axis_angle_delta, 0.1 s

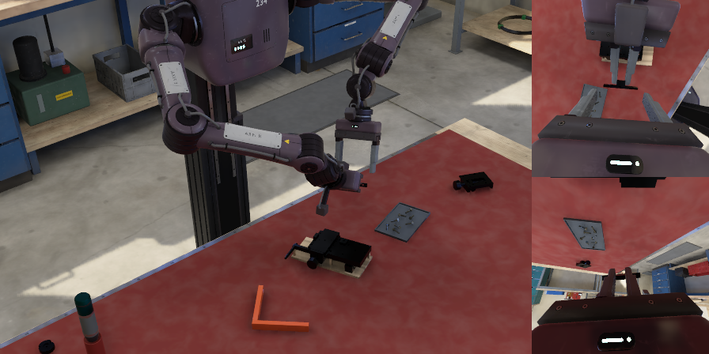R 435 79 150, -26 69 -68, -89 -45 -12, 17. L 413 115 186, 28 -33 -90, -88 -45 -11, 83. Base. Camera 1617 -1002 1263, -68 47 -56, 59 80 -5

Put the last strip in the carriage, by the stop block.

right position: 0.0 0.0 0.0; gripper: 0.0
left position: -0.5 0.7 1.8; rotation: 0.75 0.60 0.29 0.1
base: 0.0 0.0 0.0
